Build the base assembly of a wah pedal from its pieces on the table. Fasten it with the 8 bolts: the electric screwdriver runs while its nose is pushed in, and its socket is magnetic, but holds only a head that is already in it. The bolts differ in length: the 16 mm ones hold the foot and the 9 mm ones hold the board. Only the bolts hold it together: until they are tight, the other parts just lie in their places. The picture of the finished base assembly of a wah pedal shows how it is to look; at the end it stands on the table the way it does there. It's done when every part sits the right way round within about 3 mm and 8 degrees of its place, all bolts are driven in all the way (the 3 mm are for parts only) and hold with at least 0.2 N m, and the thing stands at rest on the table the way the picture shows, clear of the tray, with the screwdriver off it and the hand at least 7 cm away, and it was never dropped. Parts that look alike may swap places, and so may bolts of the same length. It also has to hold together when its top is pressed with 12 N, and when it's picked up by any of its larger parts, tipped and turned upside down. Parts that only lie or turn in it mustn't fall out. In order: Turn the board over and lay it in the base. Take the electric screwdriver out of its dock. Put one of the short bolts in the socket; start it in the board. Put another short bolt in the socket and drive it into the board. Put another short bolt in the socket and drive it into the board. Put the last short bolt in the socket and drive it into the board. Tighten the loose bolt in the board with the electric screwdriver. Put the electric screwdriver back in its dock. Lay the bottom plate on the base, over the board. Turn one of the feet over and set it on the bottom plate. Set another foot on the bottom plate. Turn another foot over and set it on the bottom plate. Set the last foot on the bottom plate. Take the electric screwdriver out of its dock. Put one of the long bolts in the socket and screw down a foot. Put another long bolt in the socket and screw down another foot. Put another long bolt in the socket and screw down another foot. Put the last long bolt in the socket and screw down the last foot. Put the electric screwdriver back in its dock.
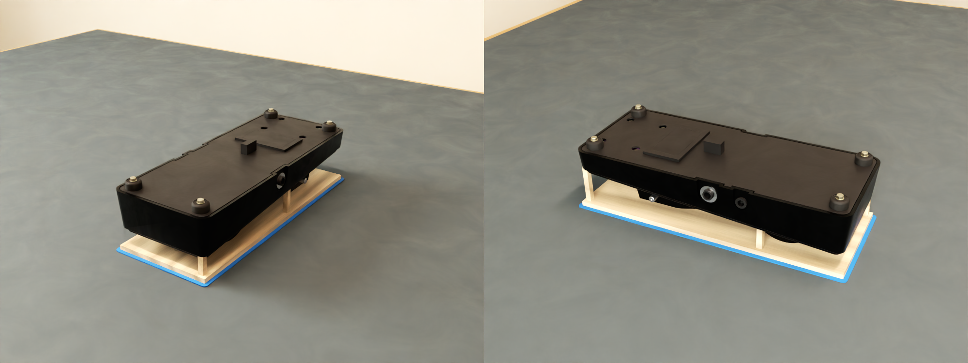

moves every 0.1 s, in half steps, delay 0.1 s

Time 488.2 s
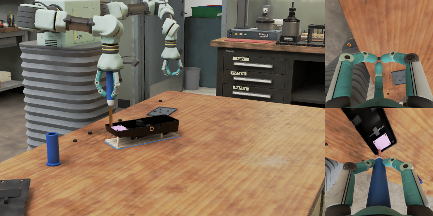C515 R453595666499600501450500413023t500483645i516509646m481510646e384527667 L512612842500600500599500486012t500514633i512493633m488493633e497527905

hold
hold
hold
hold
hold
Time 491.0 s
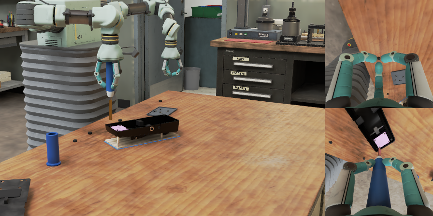C515 R453586666498600501450500413023t500482645i517508646m482511646e383524667 L512612841500600500599500486012t500514633i512493633m488493633e497526905

hold
hold
hold
hold
hold
hold
hold
hold
hold
hold
hold
hold
hold
hold
hold
hold
hold
hold
hold
hold
hold
hold
hold
hold
Rm533481476
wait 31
R502496498
R507498493
R516502481m533480476
R520504472
R525506466
R525506466
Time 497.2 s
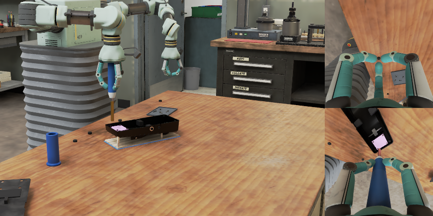C515 R456587662498600501450500413023t500482645i517508646m482511646e387524668 L512612841500600500599500486012t500514633i512493633m488493633e497527905

R522504472
R516502479
hold
R502496496
hold
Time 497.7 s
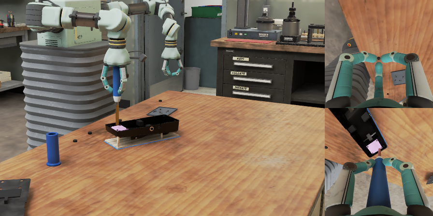C515 R460589657498600501450500413023t500482645i517508646m482511646e391525668 L512612841500600500599500486012t500514633i512493633m488493633e497527905

hold
R498496502
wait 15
R498496502
R498500500
R498504498
R498508496
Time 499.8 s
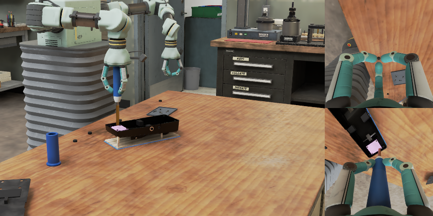C515 R460589656498600501450500413023t500482645i517508646m482511646e392525668 L512612841500600500599500486012t500514633i512493633m488493633e497527905

R499508494
R499508494
R498504496
hold
hold
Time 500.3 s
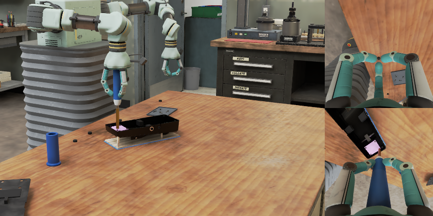C515 R460592655498600501450500413023t500482645i517508646m482511646e392527668 L512612841500600500599500486012t500514633i512493633m488493633e497527905

R498496502
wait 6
R498496502
R498500502
R498502502
R498504502
hold
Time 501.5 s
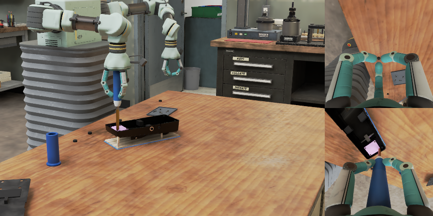C515 R460592655498600501450500413023t500482645i517508646m482511646e392527668 L512612841500600500599500486012t500514633i512493633m488493633e497527905

hold
R496500502
R496498500
hold
R498498498
hold
